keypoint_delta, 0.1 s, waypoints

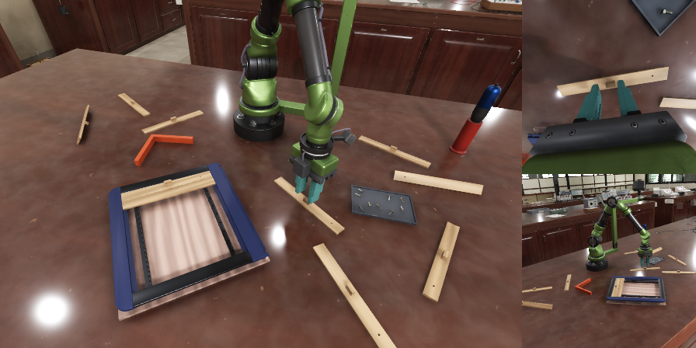R 121 470 473, 0 100 1, 62 1 -79, 32. Camera 508, 2 66 75, 100 -2 0

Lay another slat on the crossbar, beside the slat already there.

R500520500502500499502499498
